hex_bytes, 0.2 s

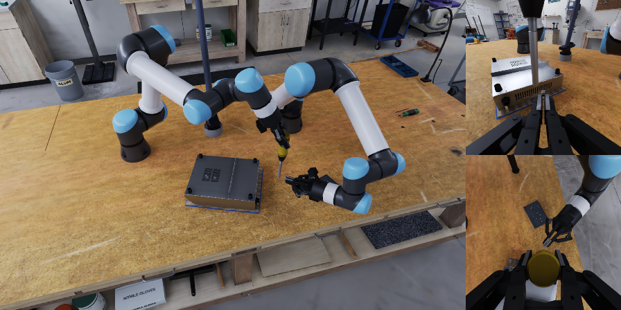R 172 669 780, 48 88 2, 5 -1 -100, 36. L 218 870 762, -77 24 59, 61 -1 79, 3. Camera 999, -1 69 73, 100 2 0

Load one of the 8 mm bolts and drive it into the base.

8047FC802800800800B1678378388B70E9B9823F4D
